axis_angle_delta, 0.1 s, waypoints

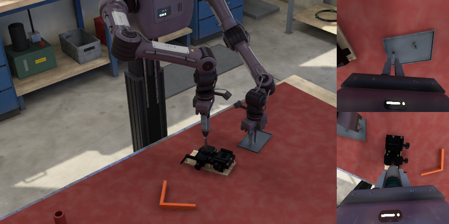R 471 -99 197, 1 1 -100, 58 -82 0, 34. L 529 110 42, -1 0 -100, -7 100 0, 9. Base. Camera 1619 -1061 1263, -68 47 -56, 59 80 -5

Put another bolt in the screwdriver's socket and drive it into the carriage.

right position: -0.1 -0.1 3.3; rotation: -0.47 0.74 0.49 0.7; gripper: 0.0
left position: -0.2 0.0 -2.5; rotation: -0.45 -0.81 -0.37 0.2; gripper: 1.0
base: 0.0 0.0 0.0
